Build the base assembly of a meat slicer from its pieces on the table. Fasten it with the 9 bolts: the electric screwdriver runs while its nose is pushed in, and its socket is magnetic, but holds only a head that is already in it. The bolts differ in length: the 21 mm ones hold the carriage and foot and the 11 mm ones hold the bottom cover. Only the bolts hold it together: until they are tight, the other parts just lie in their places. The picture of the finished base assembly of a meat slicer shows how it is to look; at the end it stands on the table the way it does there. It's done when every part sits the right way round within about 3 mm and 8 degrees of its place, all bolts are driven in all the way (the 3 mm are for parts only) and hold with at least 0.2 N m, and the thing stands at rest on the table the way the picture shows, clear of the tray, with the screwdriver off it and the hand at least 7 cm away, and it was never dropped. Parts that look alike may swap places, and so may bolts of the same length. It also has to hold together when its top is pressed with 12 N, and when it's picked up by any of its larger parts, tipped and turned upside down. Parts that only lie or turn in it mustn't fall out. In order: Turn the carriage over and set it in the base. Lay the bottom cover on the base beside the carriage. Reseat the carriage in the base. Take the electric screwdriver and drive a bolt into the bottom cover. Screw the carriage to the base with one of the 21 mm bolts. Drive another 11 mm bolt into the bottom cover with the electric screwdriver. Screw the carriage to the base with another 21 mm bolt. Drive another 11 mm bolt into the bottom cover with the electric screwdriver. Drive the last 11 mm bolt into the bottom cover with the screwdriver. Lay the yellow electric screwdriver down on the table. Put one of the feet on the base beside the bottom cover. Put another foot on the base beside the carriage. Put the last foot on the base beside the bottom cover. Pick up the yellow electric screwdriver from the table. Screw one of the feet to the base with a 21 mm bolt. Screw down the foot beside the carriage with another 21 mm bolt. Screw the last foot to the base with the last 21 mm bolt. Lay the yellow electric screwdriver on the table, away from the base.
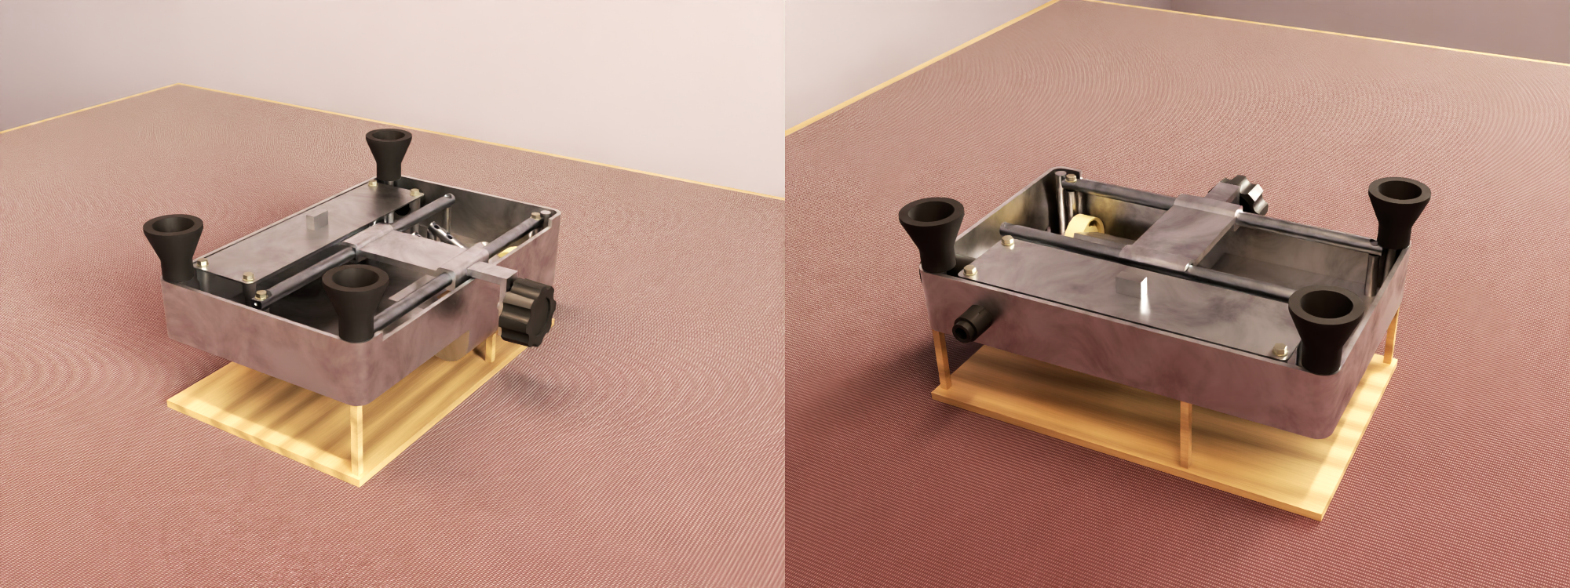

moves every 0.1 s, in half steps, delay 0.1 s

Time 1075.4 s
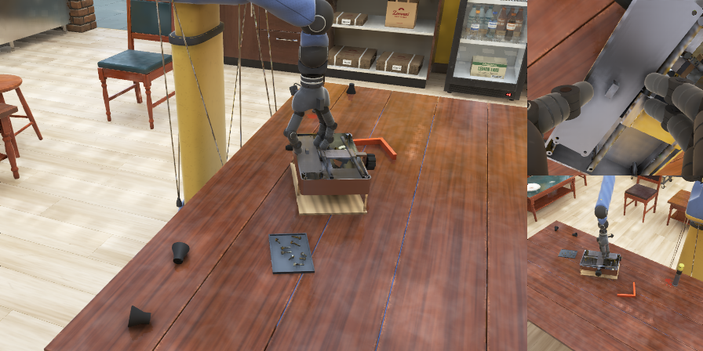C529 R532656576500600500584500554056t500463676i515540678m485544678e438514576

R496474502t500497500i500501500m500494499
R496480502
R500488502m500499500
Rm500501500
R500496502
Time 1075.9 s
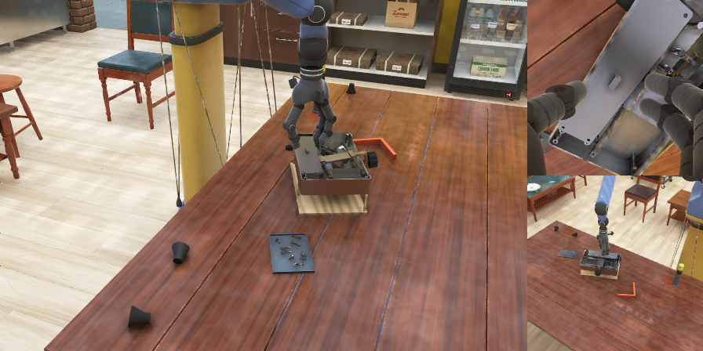C529 R531651576501600500584500555059t500458677i515541678m485539678e436512577

hold
hold
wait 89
R498496502
R484502498
R470510492
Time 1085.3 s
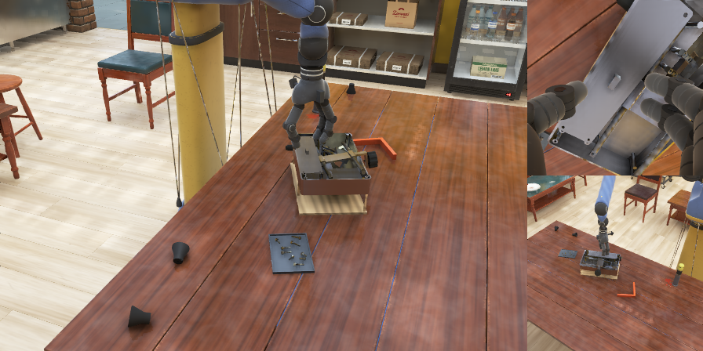C529 R531651576501600500584500555059t500458677i515541678m485540678e436512577

R468512490
R474510494
R484508498
R494510500
R500510502
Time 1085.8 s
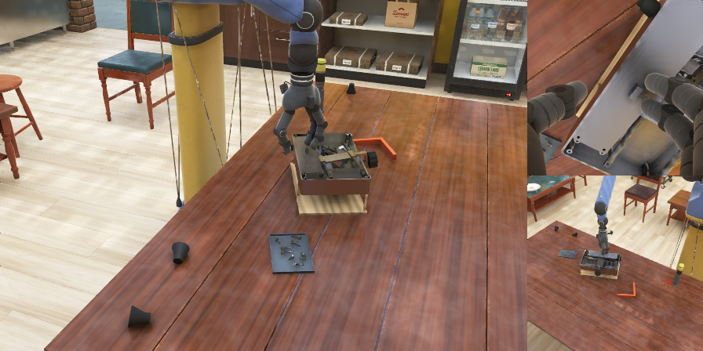C529 R525655573501600500584500555059t500458677i515541678m485540678e431512577

R500510502
R498506500
R498500498
R498498498
R498496498
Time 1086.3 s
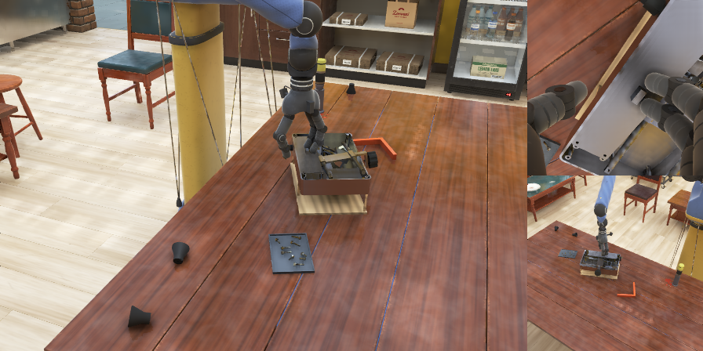C529 R525657573500600500584500554059t500458677i515541678m485540678e432513577

R500496498
R500496498
R500498498
R498498498
R498498498
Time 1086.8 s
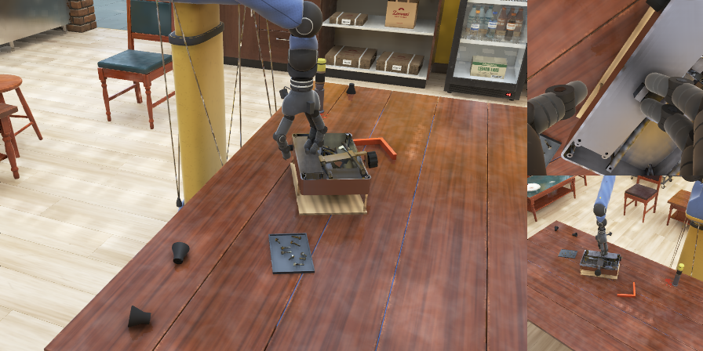C529 R525657572501600500584500555059t500458677i515541678m485540678e432513577

R498498498
R500498498
R500498496
Ri500499501
R498498500
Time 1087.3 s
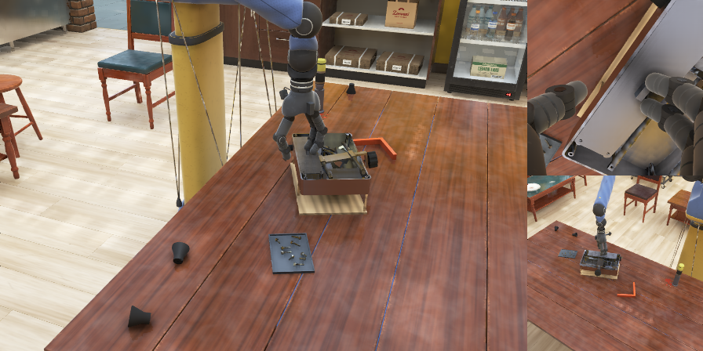C529 R525657570501600500584499555060t500458677i515542678m485540678e432513577

hold
R498498502498502500500i500499500
hold
hold
hold
Ri500498500
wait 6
Ri500497500
hold
hold
hold
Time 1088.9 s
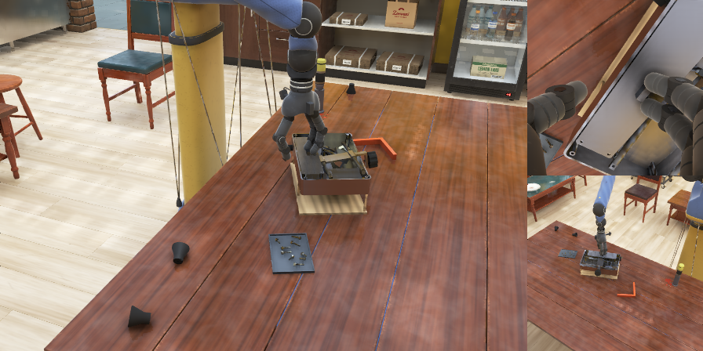C529 R525657570501600500584499554059t500458677i515540678m485540678e432513577

hold
hold
Ri500499500
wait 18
Ri500500501
hold
hold
hold
hold
hold
hold
Ri500500499
hold
hold
hold
hold
Ri500500501
Rm500501501
hold
hold
hold
hold
R500498500
hold
R500498498
R500496498m500499500
hold
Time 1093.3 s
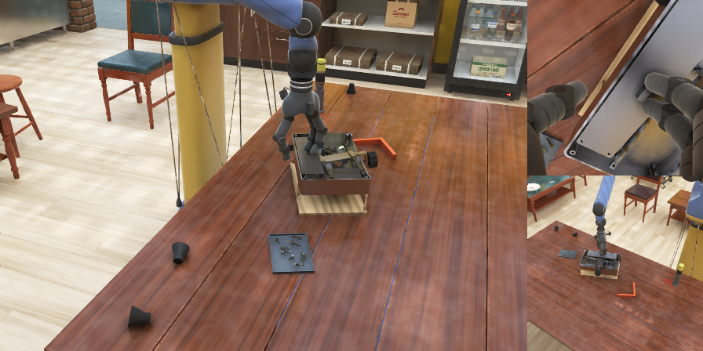C529 R525657570501600500584499554060t500458677i515541678m485541679e432513577

hold
hold
Rm500499499
hold
hold
hold
Ri500499499
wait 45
R498496502
hold
R498496502
hold
hold
R498496502
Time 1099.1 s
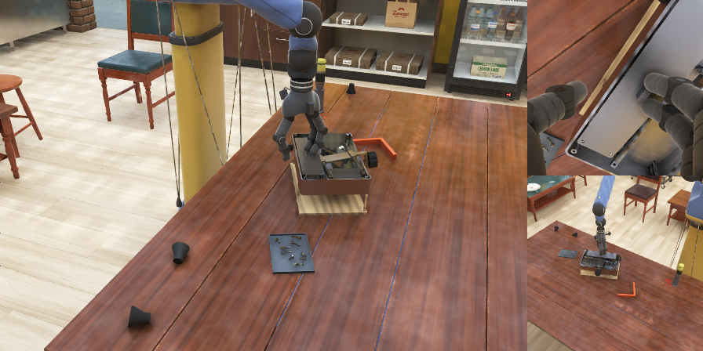C529 R525657569501600499584500554059t500458677i515540678m485541678e432513577

hold
hold
hold
hold
Ri500501501m500499501
hold
hold
Rm500499500
hold
hold
hold
hold
Rm500499499
hold
hold
hold
hold
Rm500500501
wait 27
R498496504
hold
hold
R498496504m500499499
hold
hold
R498496502
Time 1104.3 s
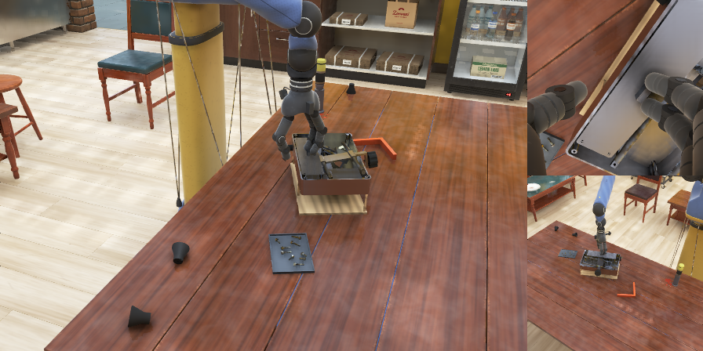C529 R524657570501600499584500554060t500458677i515541678m485540678e432513577

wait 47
R500492504
R500486506
R500480506
R500474506
R500466506
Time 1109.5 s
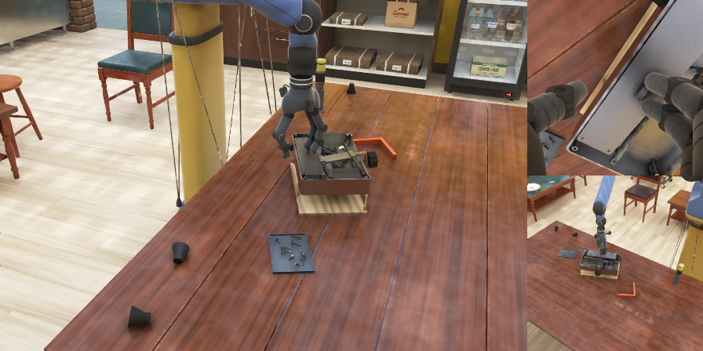C529 R524655570501600499584500554060t500458677i515541678m485540678e431512578

R498456506
R498456504
R500462504
R500476502
R500488502
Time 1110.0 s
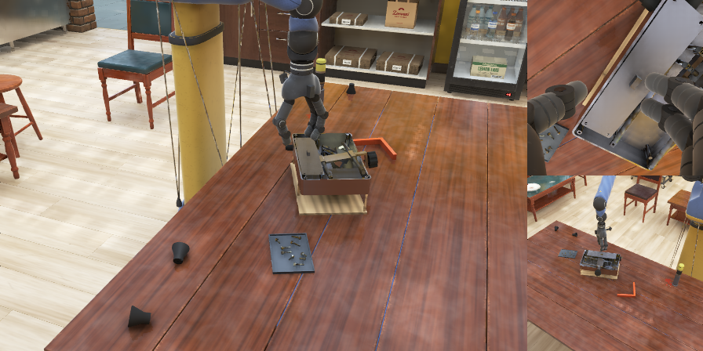C529 R524645571501600499584500554060t500458677i515541678m485540678e427510578

hold
hold
R498496502
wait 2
B500503500
B500513500
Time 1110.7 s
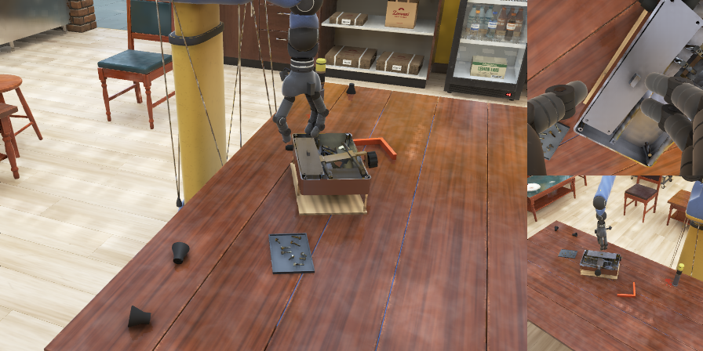C529 R525644571501600499584500554060t500458677i515541678m485540678e427510578

B501527499
B502541499
B502551499
B502557499
B503560499
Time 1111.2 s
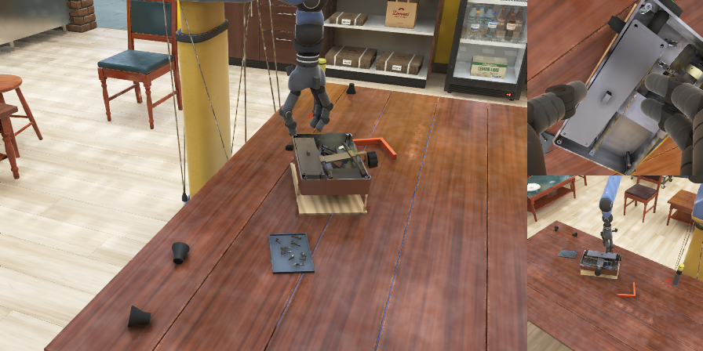C529 R530644586501600500584500554060t500458677i515541678m485540678e433510594

B503559499
B502554499
B501546499
B501534500
B501520500
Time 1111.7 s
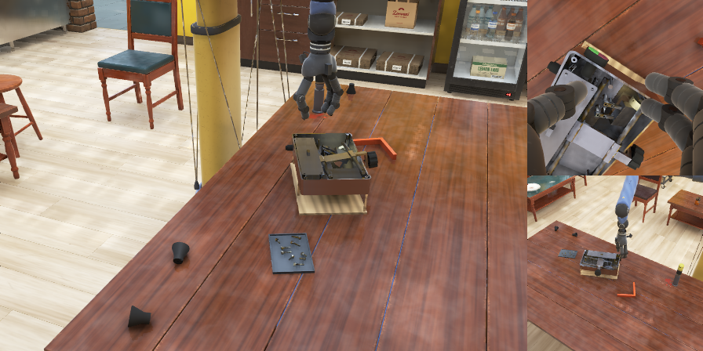C529 R541644613501600499585500553060t500458677i515541678m485540678e443510621

hold
hold
hold
hold
hold
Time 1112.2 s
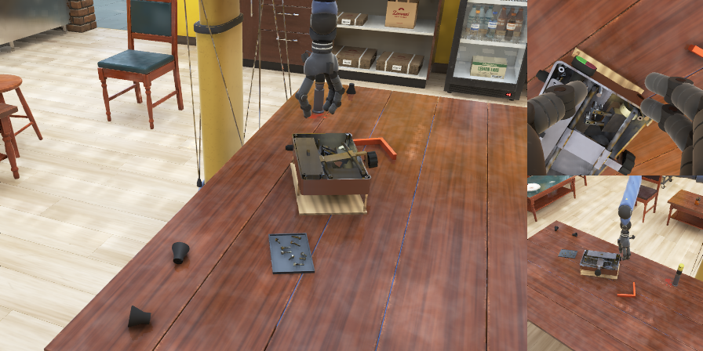C529 R542645617501600500585499553060t500458677i515541678m485540678e445510626

hold
hold
hold
hold
hold
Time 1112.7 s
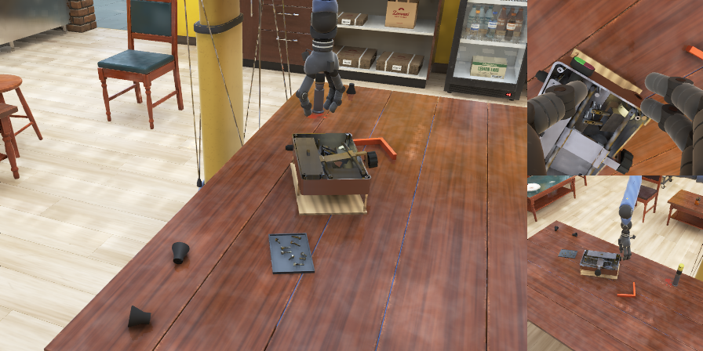C529 R542644618501600499585500553060t500458677i515541678m485540678e445510626

hold
hold
hold
hold
hold
hold
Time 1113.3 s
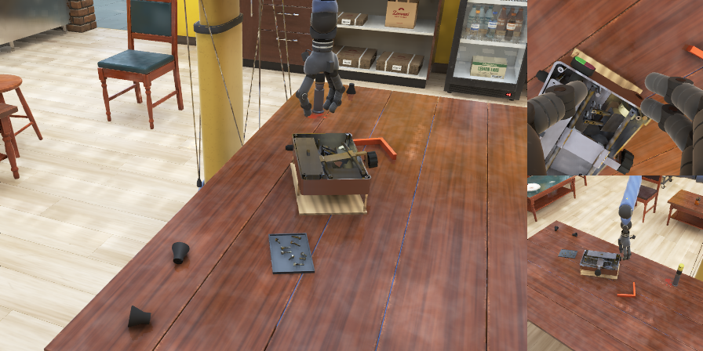C529 R542644617501600499585500553060t500458677i515541678m485540678e445510626

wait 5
R500496500500504500500
R502496496500512498500
R504494490500520498500t500499500m500501500
R504492484502528496500
R504492480502534496500
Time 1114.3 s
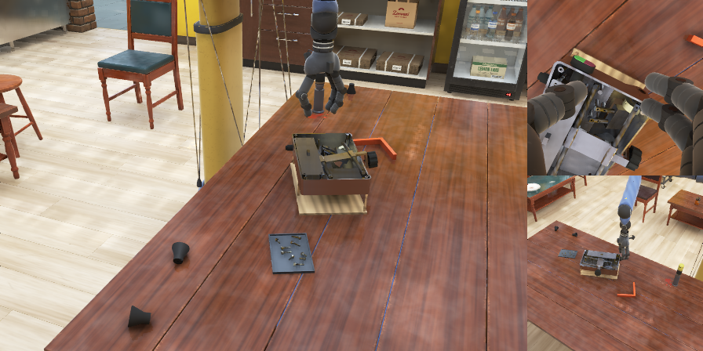C529 R543644615502600500590499544060t500458677i515541678m485540678e445510626

R502492478502536496500
R504492476500538496500t500499500
R506492478500538496500
R506494478502536496500
R506494478502536496500
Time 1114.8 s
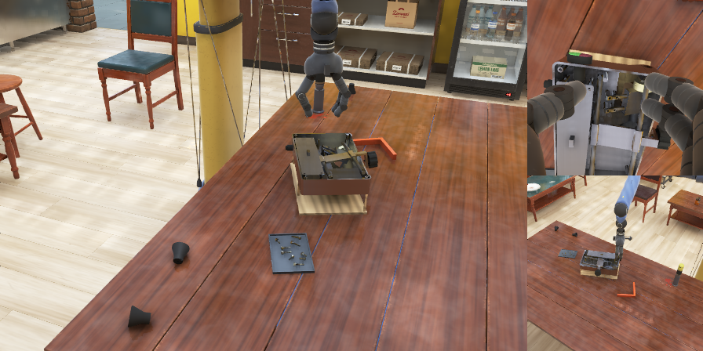C529 R545643608505600500599495510061t500457677i515541678m485541678e444509626

R506496478500538496500t500499500i500501499m500501500
R504496478500538496500
R504496476500536494500i500501500
R506498476502536494500
R506498476502538496500i500501500m500501500
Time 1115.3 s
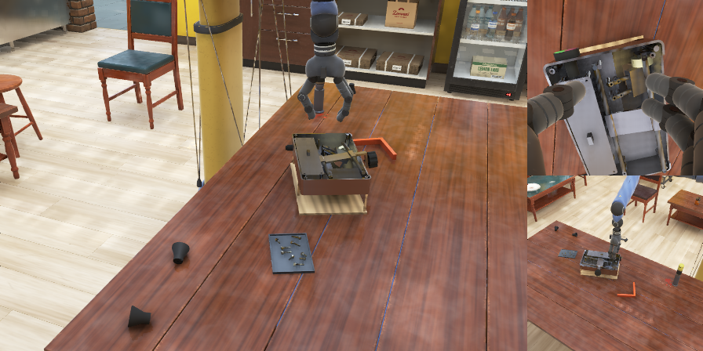C529 R546642601509600499597491475063t500456676i515542678m485542678e443509626

R508498476500538496500
R506498478500536496500
R504498478500536496500
R504500478502538494500t500499500i500501500m500501500
R504500478502538494500
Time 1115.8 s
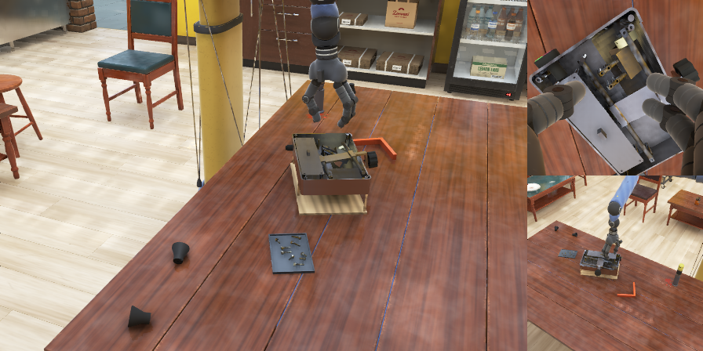C529 R549643594512599497582489443063t500456676i515543678m485542678e444510626

R504500478500538496500
R504500478500538496500
R506500478500536496500
R506500476500536496500
R506500478502538496500
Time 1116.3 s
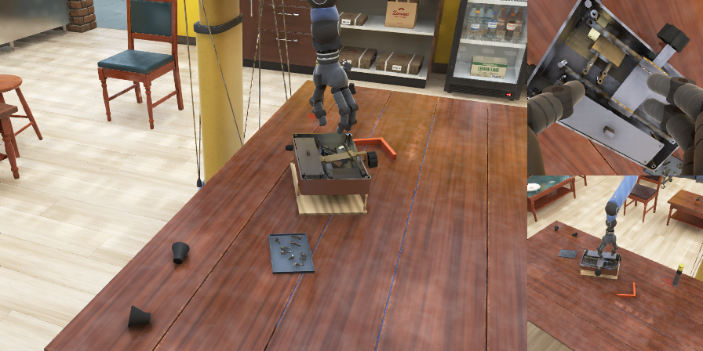C529 R550644587514599494556487418065t500456676i515543678m485543678e445510626

R504502480502538494500
R504504480500536496500
R504504480500534496500
R506502482500532496500
R504502484500528496500
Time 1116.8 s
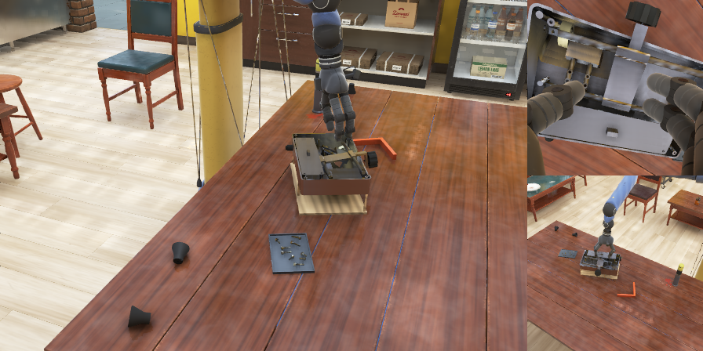C529 R552646580515598491525487404065t500456676i515543678m485543678e447511625

R504502488500522498500e518502496
R502500492500518498500
R502496494500512498500
hold
hold
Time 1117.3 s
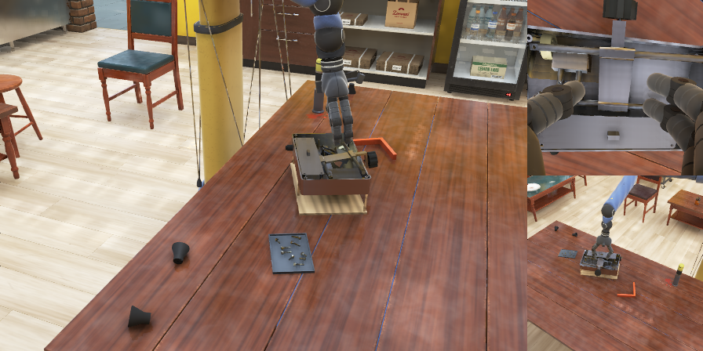C529 R553647577515598489508488401065t500456676i515543678m485543678e449512625

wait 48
Rt500501500i500499500
R502508502t500502500m500499500
R504524500498502498500t500507499i500495500m500495500
R506532500t500512498i500491499m500491499
R504530500498500498500t500517497i500487498m500487498
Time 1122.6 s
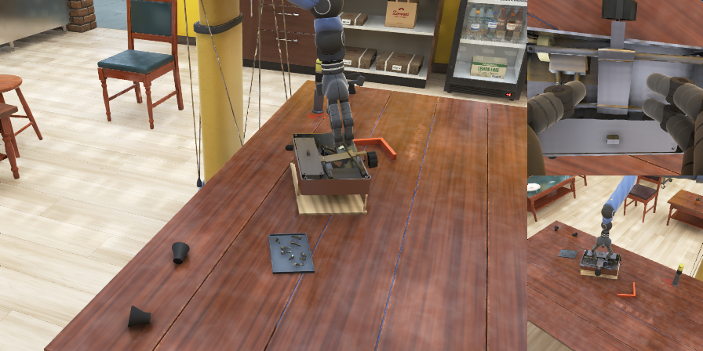C529 R553650576515598488508487401061t500458676i515542678m485542678e451513625

R504524500t500497501i500500501m500501501
R502522500i500504501
R504522500
R504522500i500503500
R502520502
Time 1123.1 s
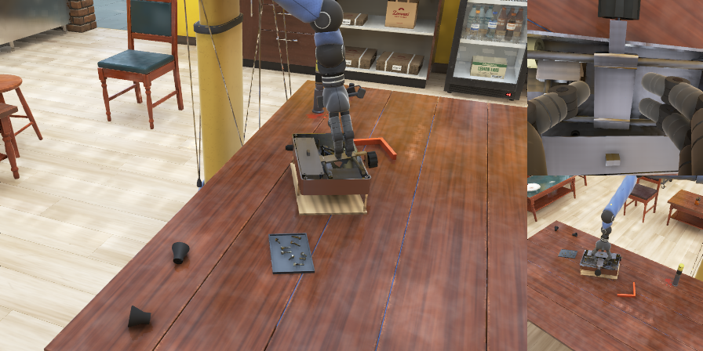C529 R555658575516598488507486401056t500460676i515538678m485539678e454515624

R502514502
R500510500
R500510500
R500508502
hold
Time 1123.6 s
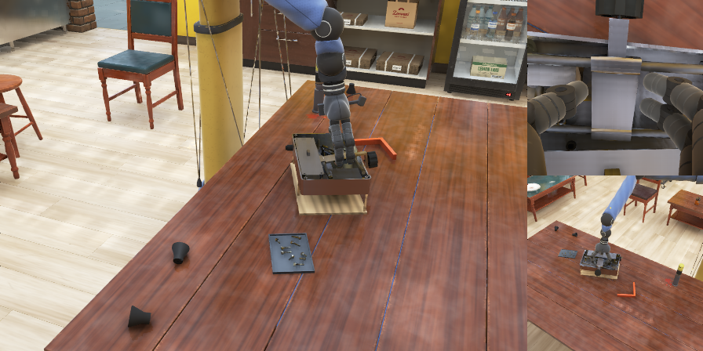C529 R555663575516598488507486401057t500460676i515539678m485540678e457518624

hold
hold
Rt500497501
R500498504498500500500
hold
Rt500496501
hold
hold
Rt500495500
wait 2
Rt500503501i500495500m500494500
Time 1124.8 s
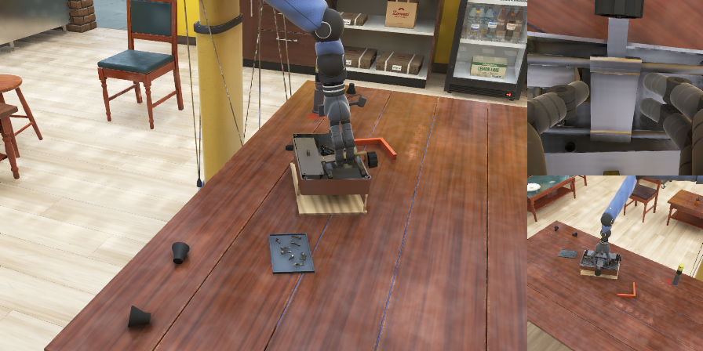C529 R555663575516598487507486401057t500460676i515539678m485540678e457518624

hold
Rt500504501i500495500
Rt500505500i500495500m500494500
Rt500506500i500495500m500494500
Rt500501500i500495500m500499500
Rt500506498i500496499m500495498
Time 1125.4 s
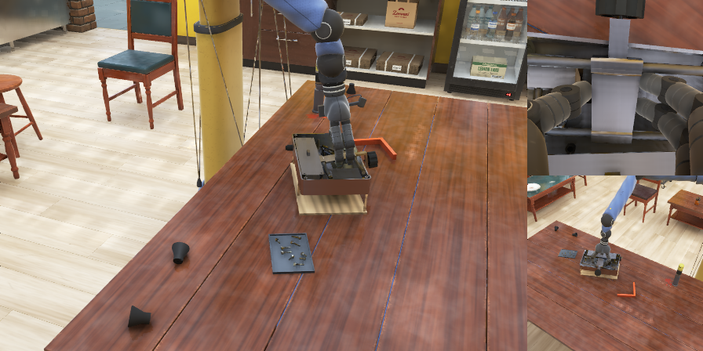C529 R556664575516598487507486401045t500465677i515533678m485533679e457518624

Rt500515495i500490497m500489496
Rt500523493i500485496m500483495
Ri500484495m500483495
Rt500522493m500482496
R500496502i500484495m500482495
Ri500484496
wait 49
R500494502
R498488504
R498482504i500483495
R498478504
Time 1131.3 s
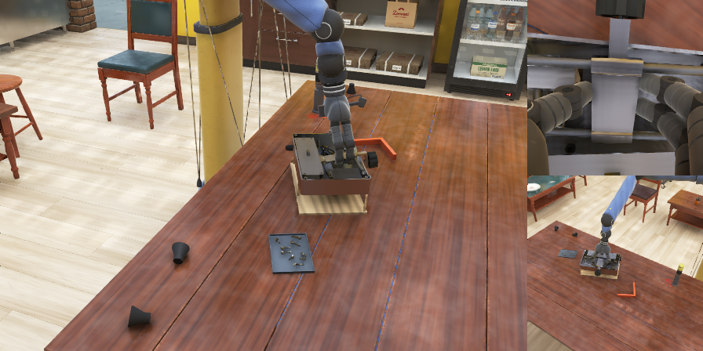C529 R556663575516598487507486401042t500467676i515532678m485532678e457518624

R498476504
R498472502
R498472502
R500472502
R500472502
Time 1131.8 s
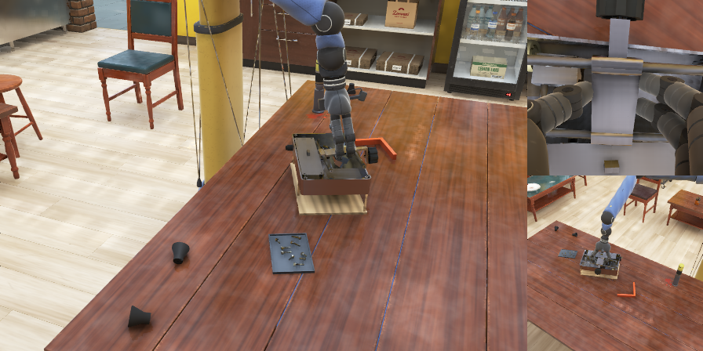C529 R555659575516598487507486401042t500467676i515532678m485532678e455516624

R502472504
R504474504
R506476504504500502500
R504480504508502504500e528500496
R506486502510504506500
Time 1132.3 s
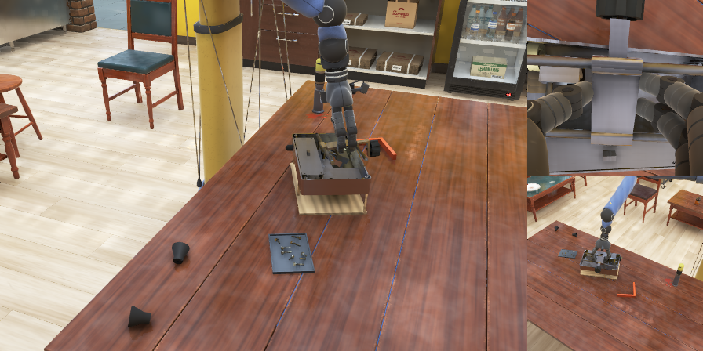C529 R556653575515598488508487401042t500467676i515532678m485532678e454515624

R504492502512504508500
R500496502514504510500
R502494502512502508500
Rm500483496
R500494504502500502500
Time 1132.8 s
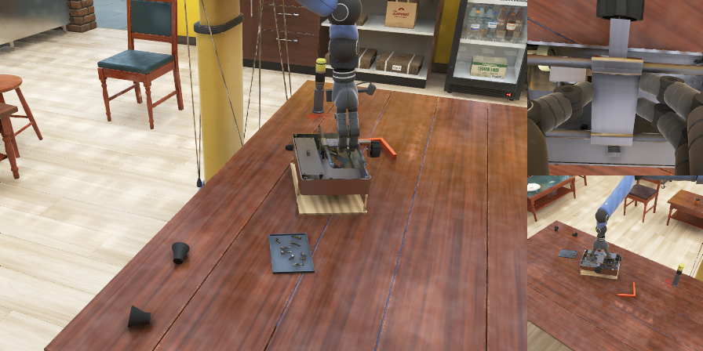C529 R557653575508600499505499400042t500467676i515532678m485532678e463516623

hold
hold
R498492502
hold
hold
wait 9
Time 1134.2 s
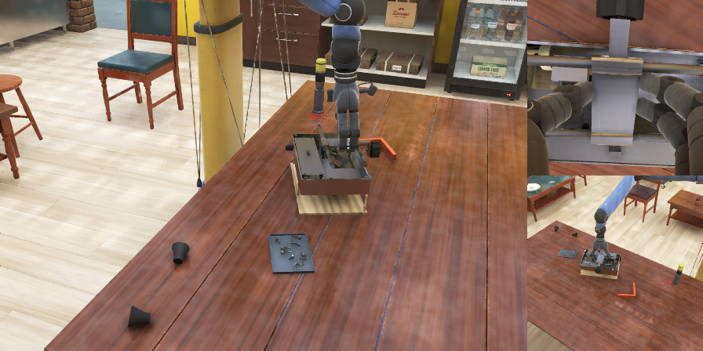C529 R557653575507600500505500400042t500467676i515532678m485532678e464517623

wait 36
R500496502
R500506504498500500500
R500518506498500502500i500482494
R500520504498502504500
R500514502
R500504504
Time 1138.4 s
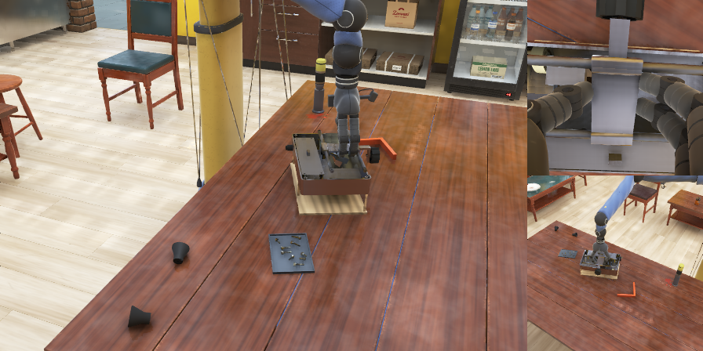C529 R558657575505600499504499400042t500467676i515532678m485532678e467519623

R498496504
hold
hold
hold
hold
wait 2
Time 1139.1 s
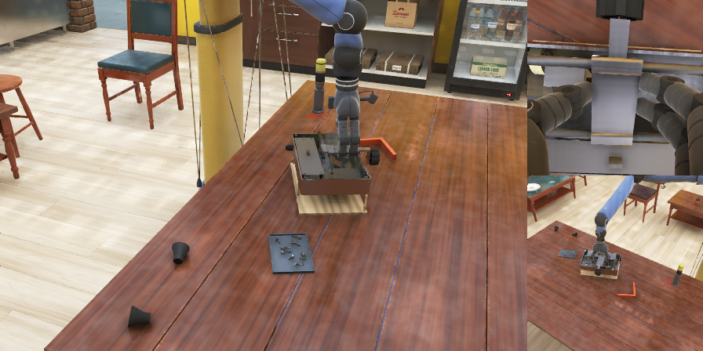C529 R558658576505600499504499400042t500467676i515532678m485532678e468519623

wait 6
R498494502
R498498502
R498500502
R500500502
R500500502
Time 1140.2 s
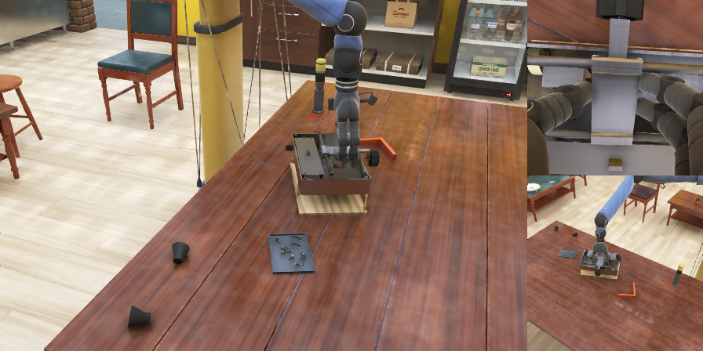C529 R558659575505600499504499400042t500467676i515532678m485532678e468520623

R500500504
R498500504
R498502502
R498502502
hold
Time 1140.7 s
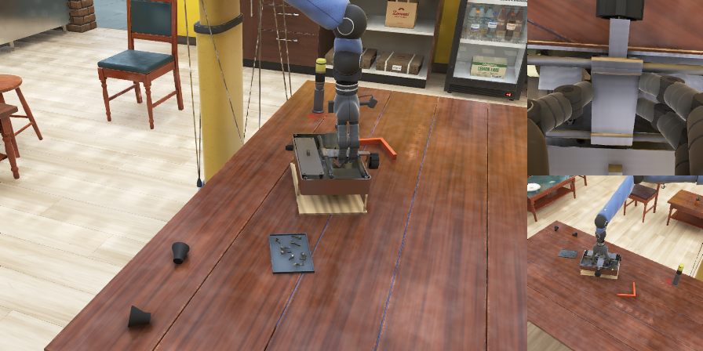C529 R558662575505600499504499400042t500467676i515532678m485532678e469520623

hold
hold
hold
hold
hold
hold
hold
hold
hold
hold
hold
hold
hold
hold
hold
hold
hold
hold
hold
hold
hold
hold
hold
hold
hold
hold
hold
hold
hold
hold
hold
hold
hold
hold
Rt500521494
hold
hold
hold
hold
hold
hold
hold
hold
hold
hold
hold
hold
hold
hold
R498494502
hold
hold
hold
R498494504
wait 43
Rt500520494
R498496502500500500500t500510498i500492498m500492499
Rt500499500i500501500m500500501
Rt500498500i500502500m500502500
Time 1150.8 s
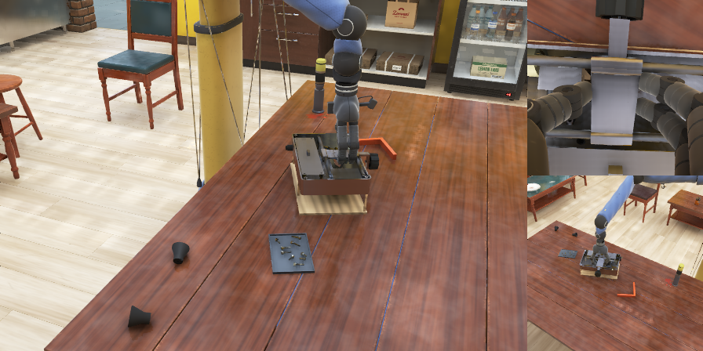C529 R558662575505600499504499400043t500466677i515532678m485532678e469521623

Rt500497500i500503500m500503500
Rt500497500i500504500m500504499
Rt500493500i500508500m500508500
Ri500506500
Rm500505500
Ri500502500
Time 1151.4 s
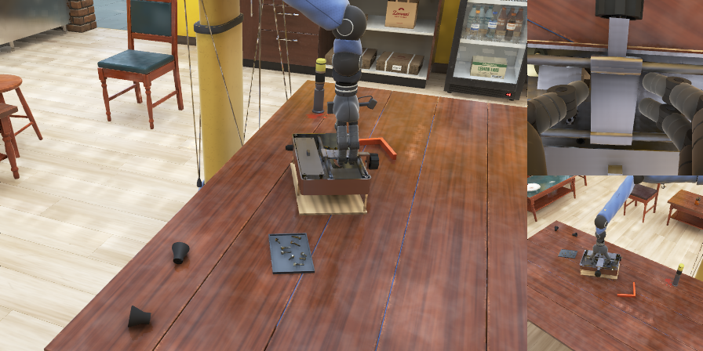C529 R557662575505600499504499400058t500459677i515540678m485540678e469521623

hold
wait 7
R498482504
R498460506
R498438504
R498426502
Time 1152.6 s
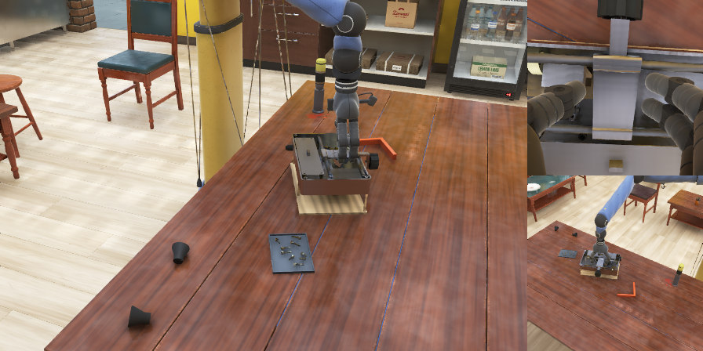C529 R557658576505600499504499400062t500457677i515541678m485542678e467519623

R500432500
R500444500
R502462502
hold
hold
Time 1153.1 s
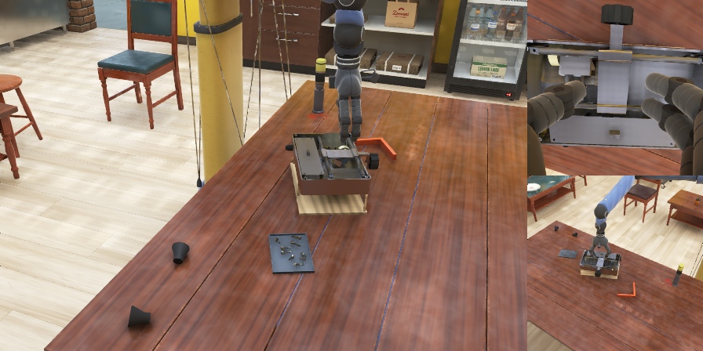C529 R557643575505600499504499400062t500457677i515541678m485542678e463515623

hold
hold
hold
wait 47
B500499500
B500496500
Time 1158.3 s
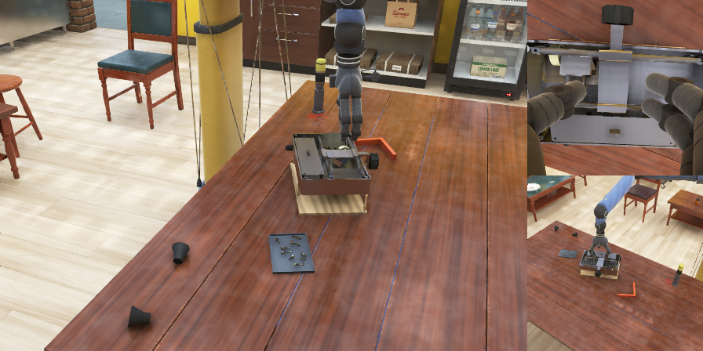C529 R558643575505600499504499400062t500457677i515541678m485542678e463515623

B500492500
B500489500
B499487500
B499484500
B500481500
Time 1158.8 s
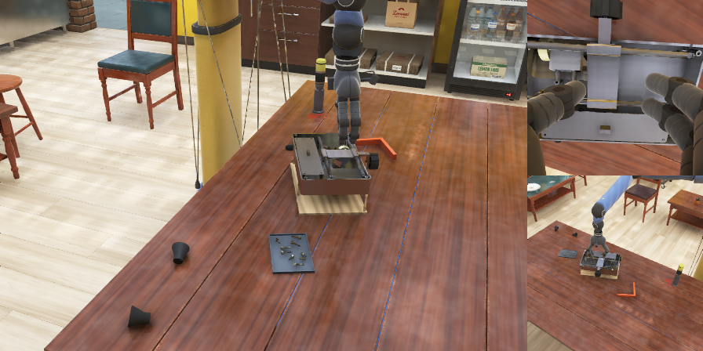C529 R555643570505600499504499400062t500457677i515541678m485542678e461515619

B500479500
B499476500
B499474500
B499471500
B499469500
